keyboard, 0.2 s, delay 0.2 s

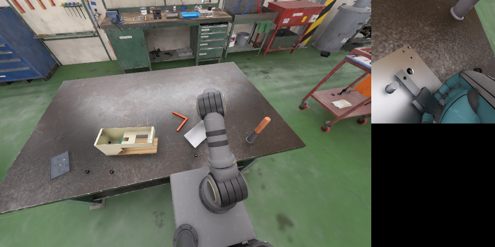R 179 699 523, -28 91 30, 64 41 -65, 6, tips 14 26 91, 15 51 90, 5 38 53. Base. Camera 1493, 0 81 59, 100 0 0

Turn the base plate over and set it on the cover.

> d4 r5 s4 i6 j5 x5
